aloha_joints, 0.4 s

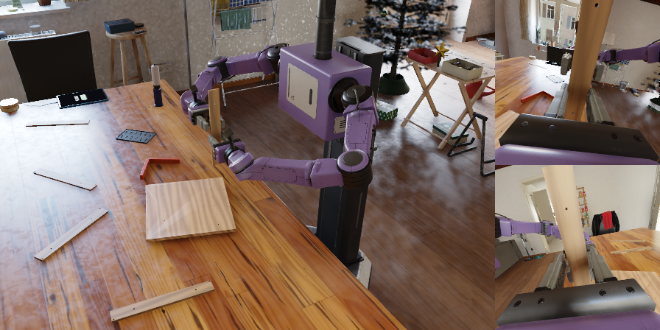R joints 63 54 106 109 154 44 -104, 470 -7 259, 0 100 1, 100 0 -1, 47. L joints 65 55 96 106 162 45 -116, 469 14 217, 0 -100 0, -100 0 1, 36. Torso joints 700. Base. Camera 1025 1353 987, -38 -76 -52, -89 45 0
[1.141, 0.953, 1.684, 1.857, 2.830, 0.782, -2.023, 0.38, 1.092, 0.941, 1.849, 1.898, 2.696, 0.760, -1.811, 0.50, 0.700, 0.000, 0.000, 0.000]

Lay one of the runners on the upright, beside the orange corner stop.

[1.141, 0.953, 1.684, 1.857, 2.830, 0.782, -2.023, 0.27, 1.094, 0.941, 1.848, 1.898, 2.696, 0.758, -1.809, 0.47, 0.700, 0.000, 0.000, 0.000]
